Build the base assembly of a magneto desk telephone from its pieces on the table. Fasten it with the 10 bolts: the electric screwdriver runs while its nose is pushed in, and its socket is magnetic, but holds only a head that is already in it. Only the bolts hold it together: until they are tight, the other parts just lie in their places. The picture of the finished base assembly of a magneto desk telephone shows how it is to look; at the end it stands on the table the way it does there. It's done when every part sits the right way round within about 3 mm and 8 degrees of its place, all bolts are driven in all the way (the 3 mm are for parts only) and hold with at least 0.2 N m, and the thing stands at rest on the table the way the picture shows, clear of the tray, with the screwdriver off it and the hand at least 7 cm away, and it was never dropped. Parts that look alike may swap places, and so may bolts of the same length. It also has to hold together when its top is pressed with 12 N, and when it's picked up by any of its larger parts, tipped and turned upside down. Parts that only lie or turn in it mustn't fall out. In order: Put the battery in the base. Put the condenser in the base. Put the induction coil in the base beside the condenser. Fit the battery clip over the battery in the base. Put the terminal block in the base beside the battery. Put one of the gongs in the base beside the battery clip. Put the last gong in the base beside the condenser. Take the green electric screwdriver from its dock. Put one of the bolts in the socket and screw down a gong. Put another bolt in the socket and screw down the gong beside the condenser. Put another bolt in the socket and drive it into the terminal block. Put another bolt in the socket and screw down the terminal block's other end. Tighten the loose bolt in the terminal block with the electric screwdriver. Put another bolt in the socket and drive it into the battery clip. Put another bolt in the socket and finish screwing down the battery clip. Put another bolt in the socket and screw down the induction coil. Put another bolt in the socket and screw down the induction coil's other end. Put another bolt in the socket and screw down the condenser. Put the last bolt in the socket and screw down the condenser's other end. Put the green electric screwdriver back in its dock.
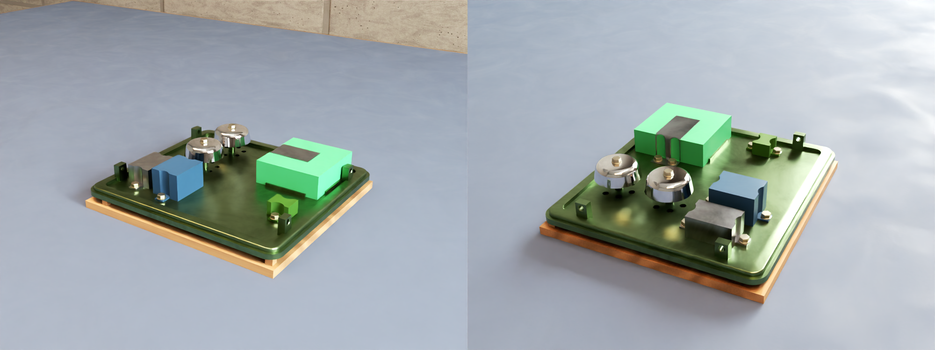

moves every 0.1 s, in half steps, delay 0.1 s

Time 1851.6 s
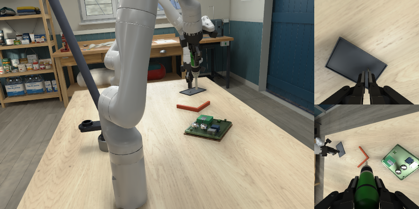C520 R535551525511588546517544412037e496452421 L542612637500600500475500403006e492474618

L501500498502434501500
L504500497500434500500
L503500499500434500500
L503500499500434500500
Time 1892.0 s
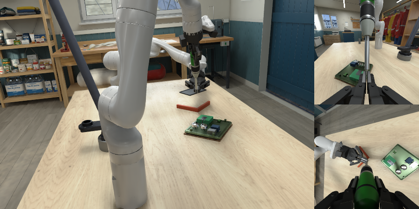C520 R535550524511588546518544412037e496451420 L539591547481520404402499519002e488552660

L498492495
hold
hold
L499496497
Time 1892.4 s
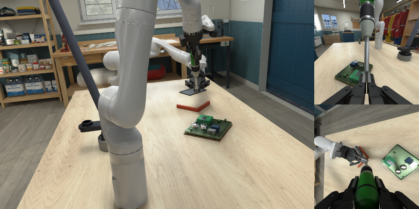C520 R535550524511588546518544412037e496451420 L539590546481520404402499519001e489551660

L499496497
L498498499
L498500499
L500502500
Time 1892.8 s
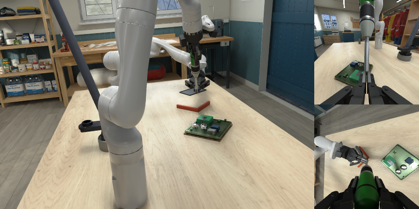C520 R535550524511588546518544412037e496451420 L539590546481520404402499519002e489551660

L500502500
hold
hold
hold
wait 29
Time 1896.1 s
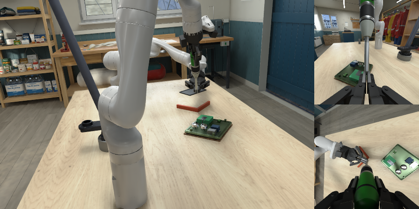C520 R535551524511588546518544412037e496452421 L539591546481519404402499519002e489552660

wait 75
L500500500500500500514
L500500500500500500508
hold
hold
hold
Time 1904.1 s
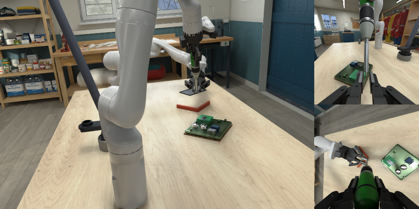C520 R535551524511588546517544412037e496452421 L539591546481519404402499519014e489552660

R500494500 L501502503
R501496498e506500494 L501502507
R503496490498500499500 L506504514501500498500
R507496479495500502500 L511506517504502497500
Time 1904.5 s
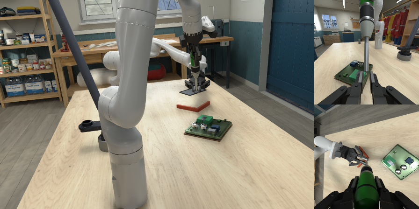C520 R535551524511588546518544412037e496452420 L539591547481519404402499519014e488552660

R514498462489500503500 L518508505512506495500
R521500443485500503500 L525512484517510493494
R528506427479500505500 L531514455524512490500e571458461
R531510417475500505500 L532516428526514489500
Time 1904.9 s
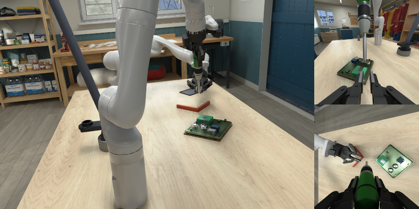C520 R537551517509592539517537409037e497451419 L542593548479527406403501523014e493548658

R534518412473500504500 L530512407529516488500
R529528413472500505500 L527514399532516488500
R530538419472500505500 L525518398532516488500
R529548429475500505500 L526526401529516488500
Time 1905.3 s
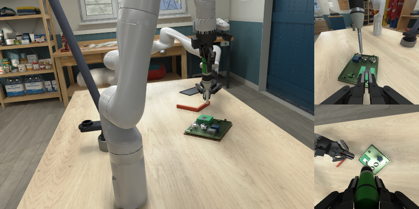C520 R544555498506598521516520403037e499452418 L549596530471547417406503534006e513535643

R525556445478500504500 L522534408529516488500
R516556461482500504500 L519538417528516490500
R509546480486500501500 L514544435524514490500
R505536491490500501500 L511548454518510492500
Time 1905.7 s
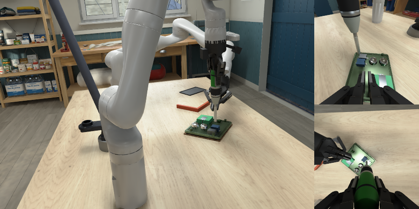C520 R549568486502600503515503401037e507456424 L554604508465567435412501548006e534524614

R500522500 L508544472512506495500
R500512500 L505538487508504498500
R499502502 L502532496
L501524498
